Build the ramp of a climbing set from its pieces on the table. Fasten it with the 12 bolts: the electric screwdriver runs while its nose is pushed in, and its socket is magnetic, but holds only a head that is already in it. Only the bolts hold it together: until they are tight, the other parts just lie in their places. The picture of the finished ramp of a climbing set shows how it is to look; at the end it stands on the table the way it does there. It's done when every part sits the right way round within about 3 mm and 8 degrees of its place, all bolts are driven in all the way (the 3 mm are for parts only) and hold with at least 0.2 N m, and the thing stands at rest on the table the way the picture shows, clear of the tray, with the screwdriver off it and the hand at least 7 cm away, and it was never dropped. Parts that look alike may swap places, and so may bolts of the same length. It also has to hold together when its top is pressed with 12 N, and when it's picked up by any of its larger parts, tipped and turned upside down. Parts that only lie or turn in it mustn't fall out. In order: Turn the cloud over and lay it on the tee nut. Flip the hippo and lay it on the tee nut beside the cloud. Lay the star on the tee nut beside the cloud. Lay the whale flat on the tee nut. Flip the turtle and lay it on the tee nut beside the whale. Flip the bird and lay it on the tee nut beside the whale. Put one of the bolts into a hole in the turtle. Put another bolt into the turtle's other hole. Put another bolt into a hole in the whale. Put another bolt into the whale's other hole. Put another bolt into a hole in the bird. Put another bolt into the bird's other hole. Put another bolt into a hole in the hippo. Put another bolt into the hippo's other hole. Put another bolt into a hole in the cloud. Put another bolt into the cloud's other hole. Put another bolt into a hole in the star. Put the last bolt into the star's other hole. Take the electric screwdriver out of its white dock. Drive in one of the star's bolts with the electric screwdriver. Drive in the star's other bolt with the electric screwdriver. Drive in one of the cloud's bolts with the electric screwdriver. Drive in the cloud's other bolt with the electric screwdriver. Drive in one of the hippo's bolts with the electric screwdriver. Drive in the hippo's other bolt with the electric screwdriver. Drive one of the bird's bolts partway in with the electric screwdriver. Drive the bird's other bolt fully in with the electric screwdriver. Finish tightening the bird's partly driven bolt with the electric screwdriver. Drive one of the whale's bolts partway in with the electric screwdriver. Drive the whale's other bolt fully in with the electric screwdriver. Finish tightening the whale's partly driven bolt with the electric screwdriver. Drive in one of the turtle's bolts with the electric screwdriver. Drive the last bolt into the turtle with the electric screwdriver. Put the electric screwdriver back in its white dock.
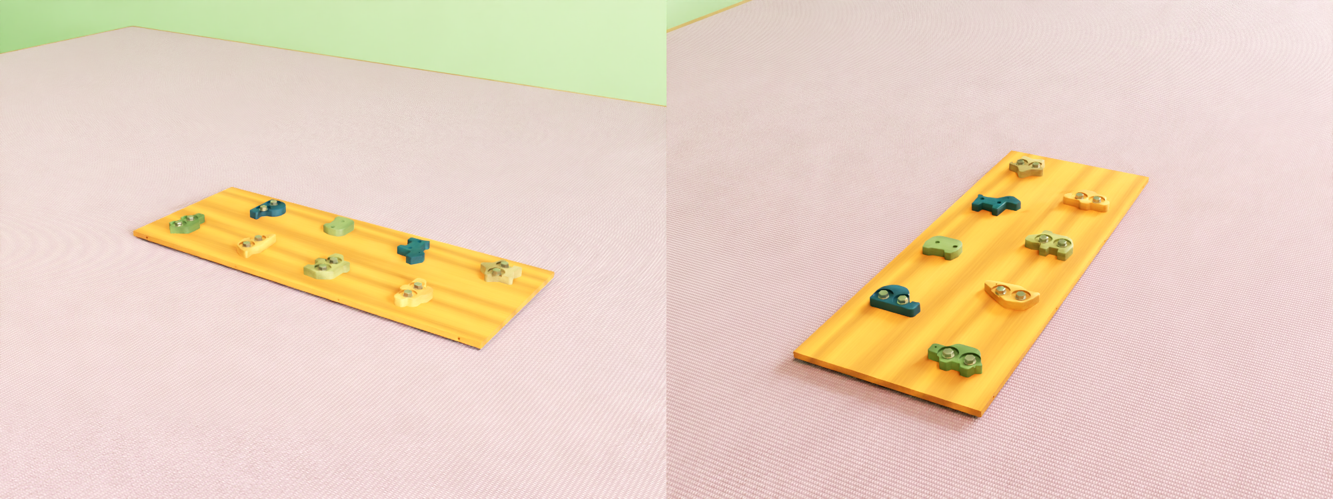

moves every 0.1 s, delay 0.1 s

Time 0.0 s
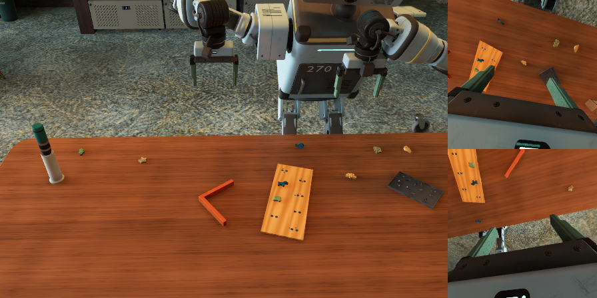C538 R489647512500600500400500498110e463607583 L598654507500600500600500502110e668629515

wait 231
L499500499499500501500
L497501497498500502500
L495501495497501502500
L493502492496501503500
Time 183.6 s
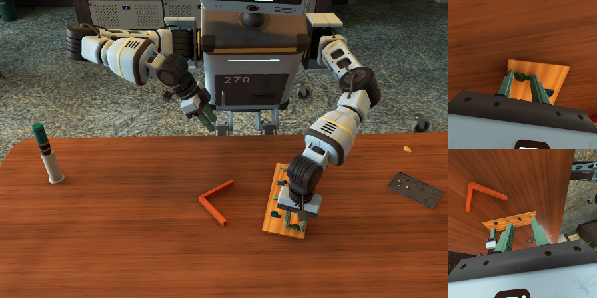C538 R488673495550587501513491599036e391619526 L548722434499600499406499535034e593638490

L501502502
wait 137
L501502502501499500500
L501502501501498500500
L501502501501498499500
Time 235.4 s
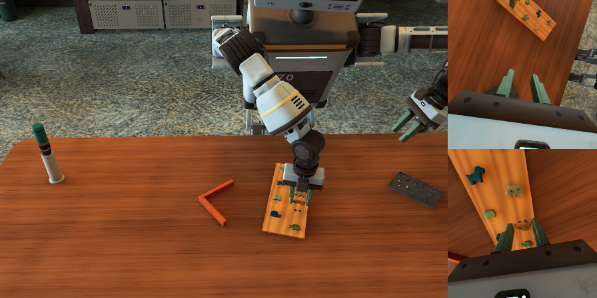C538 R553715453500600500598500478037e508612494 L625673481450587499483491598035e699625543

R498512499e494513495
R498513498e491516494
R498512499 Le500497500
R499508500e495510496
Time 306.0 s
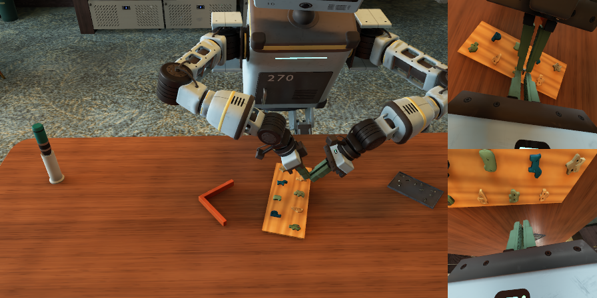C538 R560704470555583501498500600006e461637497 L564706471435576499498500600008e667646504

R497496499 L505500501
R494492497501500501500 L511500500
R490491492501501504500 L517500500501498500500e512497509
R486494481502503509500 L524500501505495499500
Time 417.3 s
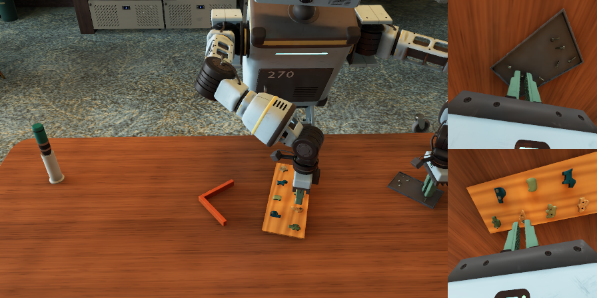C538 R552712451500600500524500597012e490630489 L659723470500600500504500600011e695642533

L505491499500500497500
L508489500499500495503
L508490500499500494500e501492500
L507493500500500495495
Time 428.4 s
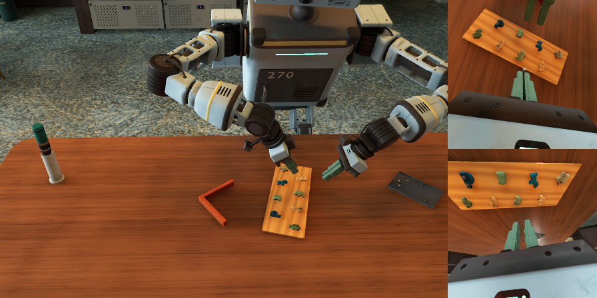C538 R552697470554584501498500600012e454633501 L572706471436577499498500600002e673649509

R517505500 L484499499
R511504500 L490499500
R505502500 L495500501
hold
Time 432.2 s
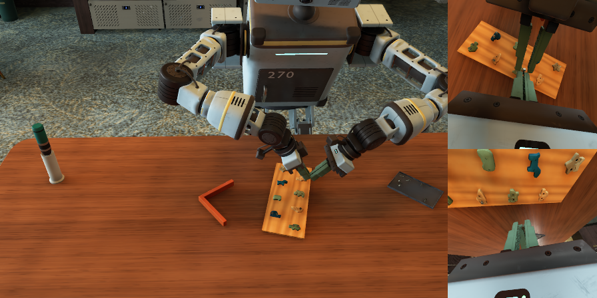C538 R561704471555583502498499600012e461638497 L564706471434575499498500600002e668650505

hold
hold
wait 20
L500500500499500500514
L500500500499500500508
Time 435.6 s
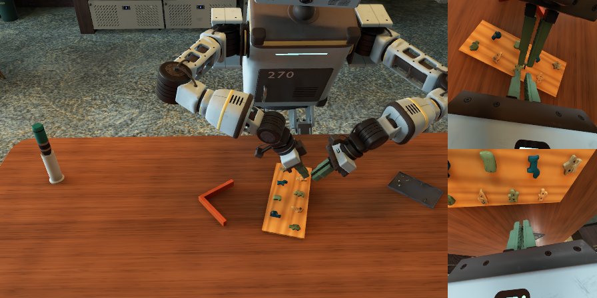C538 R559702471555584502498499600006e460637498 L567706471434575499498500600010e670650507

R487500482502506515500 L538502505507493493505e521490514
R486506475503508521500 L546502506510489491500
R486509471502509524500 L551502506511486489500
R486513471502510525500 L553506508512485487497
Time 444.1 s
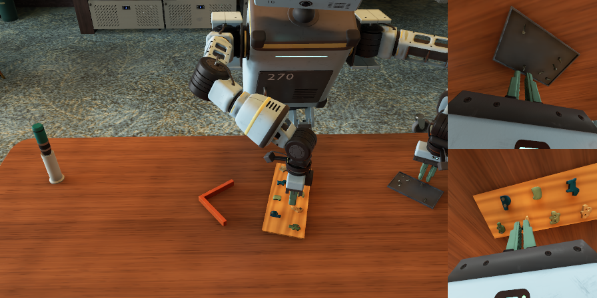C538 R547712451500600500524500597006e486630490 L660718482504600508411500545012e698639538

R503508502499500495500 L497504493496493502500
R504511502499500494500 L496508490495491502500
R504511502499500494500 L497510491495492502500
R502510502499500496500 L498509494497495501500
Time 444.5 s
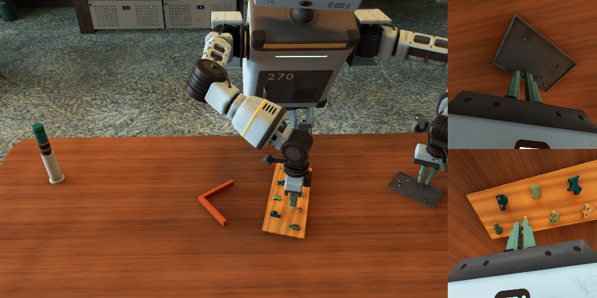C538 R548715451505600499524500597006e484632490 L659719480502600504408500538012e698640538

R500507501 L499507498
R500505501 L499504499499500500500
R501503500 L500503500
R501502500
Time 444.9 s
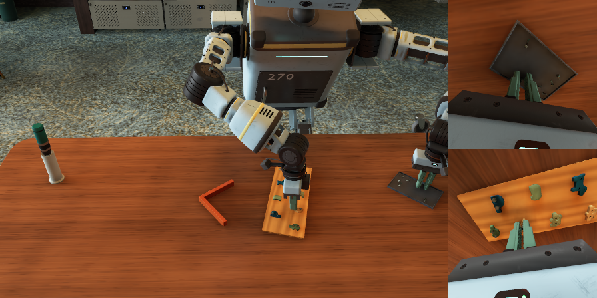C538 R549719452510599497524500597006e482634490 L658723477500600500405500532012e698641537

L500501501
R500501500
hold
hold
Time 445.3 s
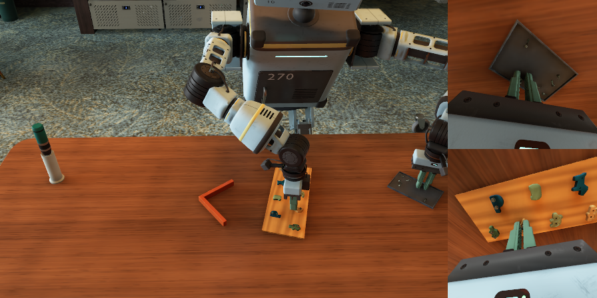C538 R549719452510599497524500597006e483635490 L658723477500600500405500532011e698641537

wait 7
R500500500
hold
hold
hold
R499500500
hold
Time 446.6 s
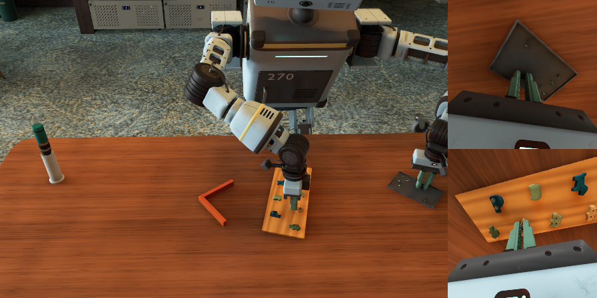C538 R549719452510599498524500597006e483635490 L658723477500600500405500532012e698641537

R500501499
hold
R500502500
R500501500
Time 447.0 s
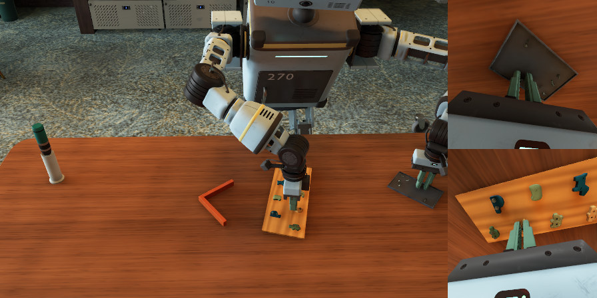C538 R549719452510599498524500597006e483635490 L658723477500600500405500532012e698641537

hold
hold
hold
hold
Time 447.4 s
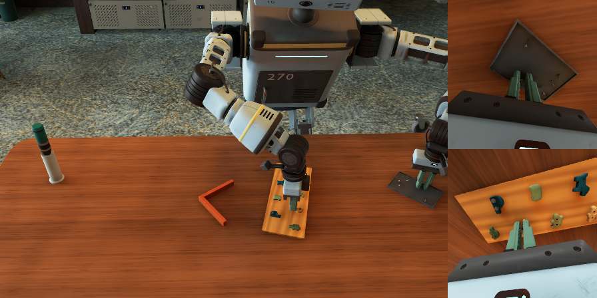C538 R549720452510599498524500597006e483635490 L658723477500600500405500532012e698641537

hold
hold
hold
R500501500
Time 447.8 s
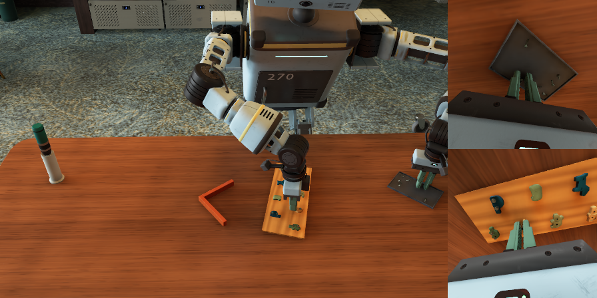C538 R549720452510599497524500597006e483635490 L658723477500600500405500532012e698641537

R500502500
R500502500
R500502500
hold
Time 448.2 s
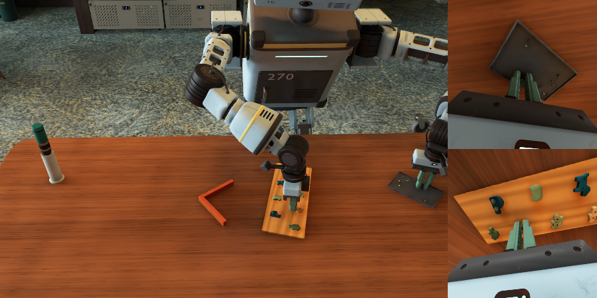C538 R549720452510599497524500597006e483635490 L658723477500600500405500532012e698641537

R500501500
hold
hold
hold
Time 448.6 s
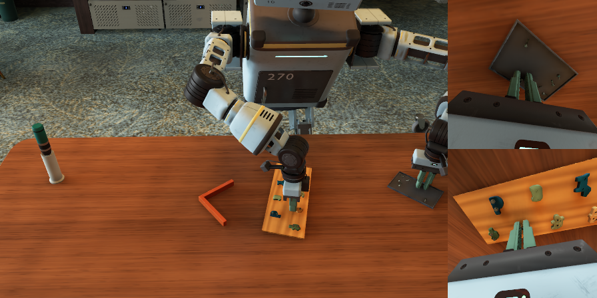C538 R549721452510599497524500597006e483636490 L658723477500600500405500532012e698641537

hold
hold
hold
R500501500500500500514 L500501500500500500497
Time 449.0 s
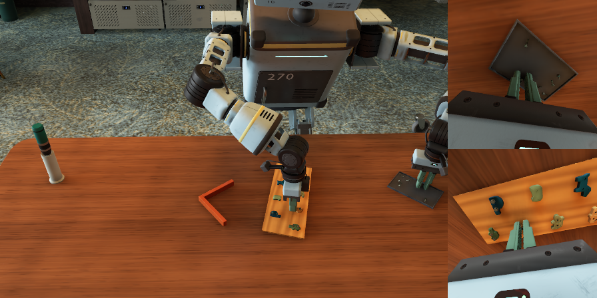C538 R549721452510599497524500597006e483636490 L658723477500600500405500532012e698641537

R500501500500500500506
L500501500500500500497
R500500500500500500497
R500500500
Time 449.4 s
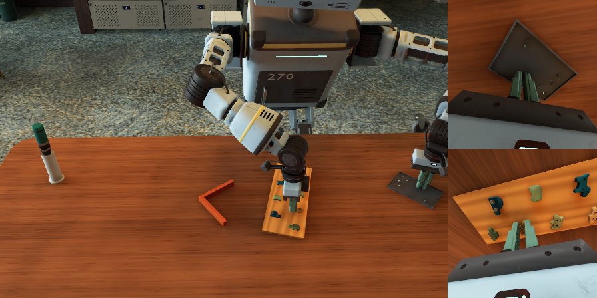C538 R549721452510599498524500597012e483636490 L658723478500600500405500532006e698641537

hold
R500500500500500500497 L501501499
hold
hold
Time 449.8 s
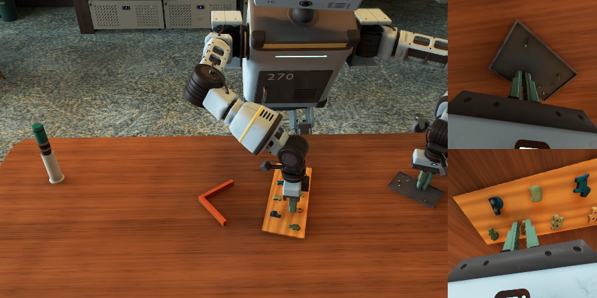C538 R549721452510599497524500597014e483636490 L658723477500600500405500532006e698641537

L500501500
hold
hold
R501500500500500500503
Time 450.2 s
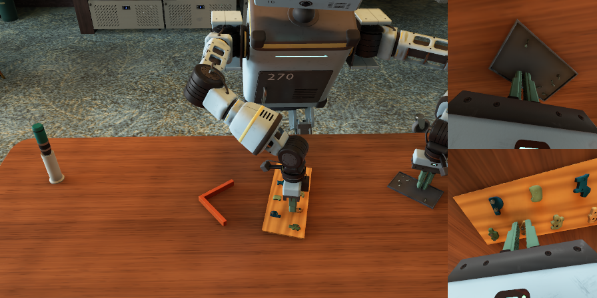C538 R549721452510599497524500597014e483636490 L658723477500600500405500532006e698641537

hold
R501499500
R500497500500500500497
R500495500
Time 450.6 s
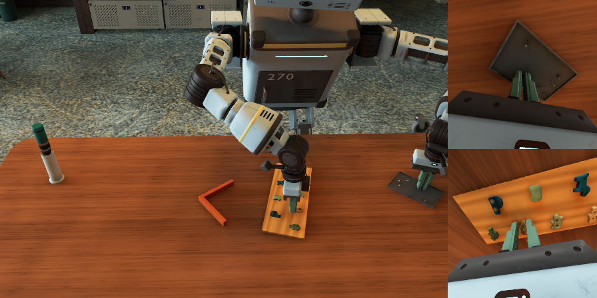C538 R549720452510599497524500597017e483635490 L658723477500600500405500532006e698641537

R499495500500500500497
R500497500
R500499500
hold
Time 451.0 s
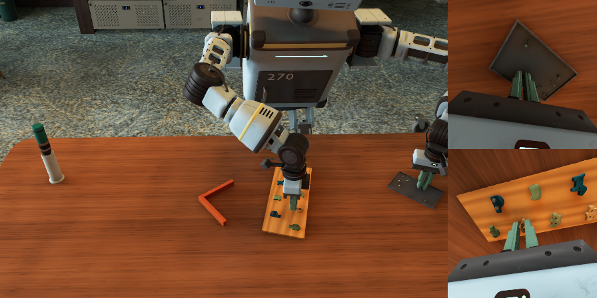C538 R549718452510599497524500597012e482634490 L658723477500600500405500532006e698641537

hold
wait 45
R500492500 L500500500
R500481500 L500499500
R500480500 L499498499
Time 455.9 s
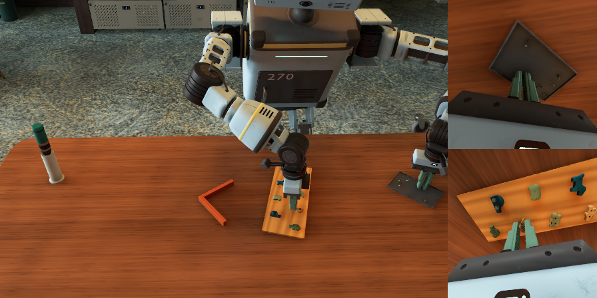C538 R549717452510599498524500597012e482634490 L658723477500600500405500532006e698641537

R500490500 L497496497
L495497494
L493498492
L492500493
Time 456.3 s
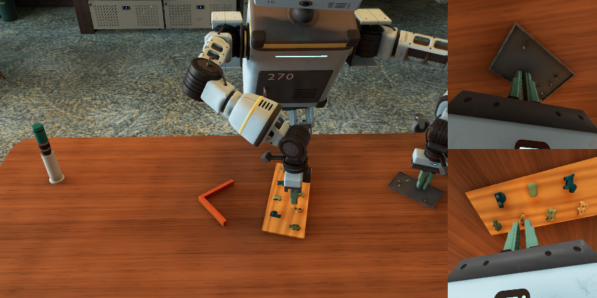C538 R549712452510599497524500597012e481631490 L657722476500600500405500532006e697641536

L494501494
L497502496
L499502498
L499502500
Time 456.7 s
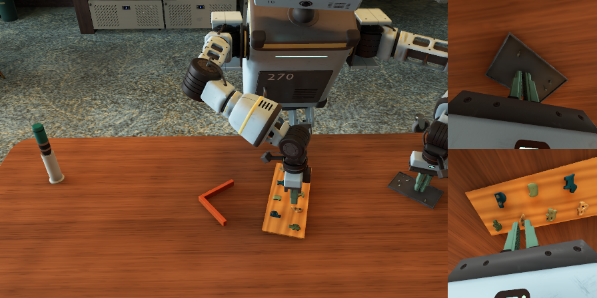C538 R549712452510599497524500597012e481631490 L655723474500600500405500532006e696641533

L500501500500500500505
hold
hold
L500499501
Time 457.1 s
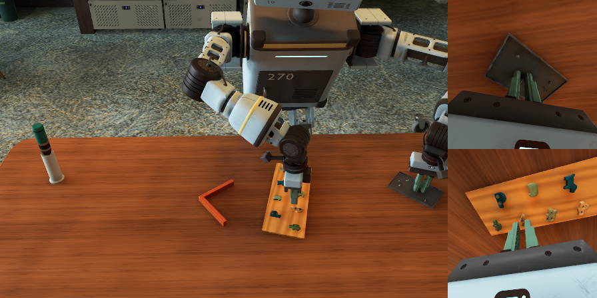C538 R549712452510599497524500597012e481631490 L654723474500600500405500532011e696641533

L500497501
L501493504502500499500
L503489509505500499500
L504489511505500499503
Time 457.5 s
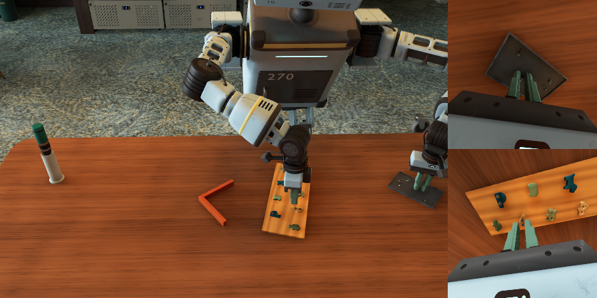C538 R549712452510599497524500597012e481631490 L655722474500600500405500532011e696641533

L504491510505500498500
L502495507504500498496
L500498503
hold
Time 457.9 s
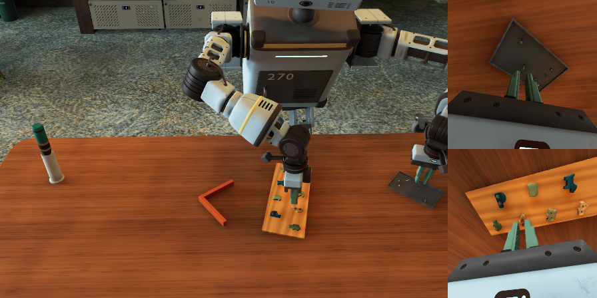C538 R549712452510599497524500597012e481631490 L656718478503600507405500532013e696639534

hold
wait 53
L500502500
L500505500500502500500
L501508500500504500500
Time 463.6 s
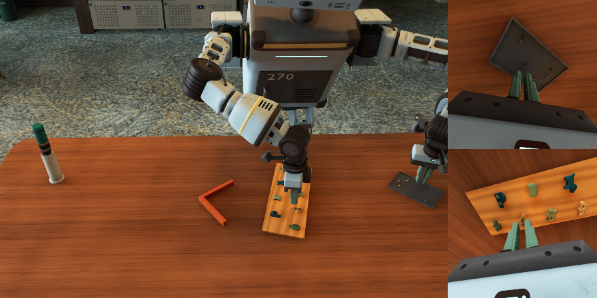C538 R549712452510599497524500597012e481631490 L656718479503600508405500532008e696639534

L501510500500505500500
L500510500500505501500
L500507500e499499498
L500504500500501500500
